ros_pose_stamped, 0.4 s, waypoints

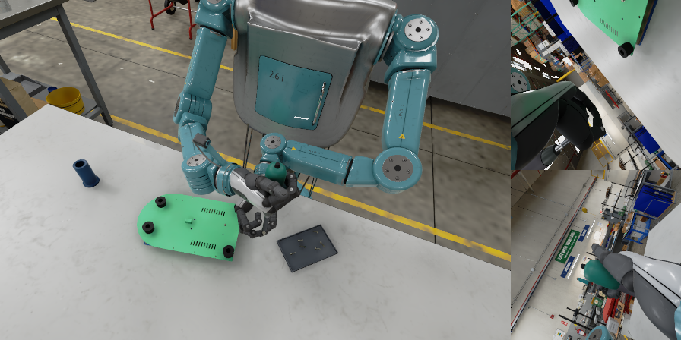R 482 121 1140, -51 73 45, 80 60 -5, 0, tips 65 96 78, 21 38 85, 4 32 68. L 517 79 931, 71 68 -19, -68 73 6, 0, tips 18 -38 106, 19 -51 108, 7 -44 70. Base. Camera 790 129 1490, -61 -19 -77, -38 92 7
right_pose: {position: {x: 0.4817, y: 0.1208, z: 1.1399}, orientation: {x: -0.257, y: -0.458, z: -0.370, w: 0.767}}
right_gripper: {position: 0.0000}
right_thumb: {thumb_x: 0.0654, thumb_y: 0.0960, thumb_z: 0.0779}
right_index: {index_x: 0.0209, index_y: 0.0381, index_z: 0.0851}
right_middle: {middle_x: 0.0044, middle_y: 0.0320, middle_z: 0.0685}
left_pose: {position: {x: 0.5175, y: 0.0787, z: 0.9314}, orientation: {x: -0.268, y: 0.722, z: 0.255, w: 0.585}}
left_gripper: {position: 0.0000}
left_thumb: {thumb_x: 0.0178, thumb_y: -0.0384, thumb_z: 0.1064}
left_index: {index_x: 0.0191, index_y: -0.0511, index_z: 0.1080}
left_middle: {middle_x: 0.0067, middle_y: -0.0435, middle_z: 0.0700}
base: {forward: 0.0000, left: 0.0000, turn_left: 0.000}

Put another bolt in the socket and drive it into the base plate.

right_pose: {position: {x: 0.4814, y: 0.1209, z: 1.1405}, orientation: {x: -0.258, y: -0.460, z: -0.369, w: 0.765}}
right_thumb: {thumb_x: 0.0645, thumb_y: 0.0960, thumb_z: 0.0803}
right_index: {index_x: 0.0217, index_y: 0.0378, index_z: 0.0739}
right_middle: {middle_x: 0.0053, middle_y: 0.0361, middle_z: 0.0592}
left_pose: {position: {x: 0.5174, y: 0.0789, z: 0.9377}, orientation: {x: -0.271, y: 0.719, z: 0.262, w: 0.584}}
left_thumb: {thumb_x: 0.0178, thumb_y: -0.0394, thumb_z: 0.1060}
left_index: {index_x: 0.0191, index_y: -0.0498, index_z: 0.1072}
left_middle: {middle_x: 0.0066, middle_y: -0.0435, middle_z: 0.0698}
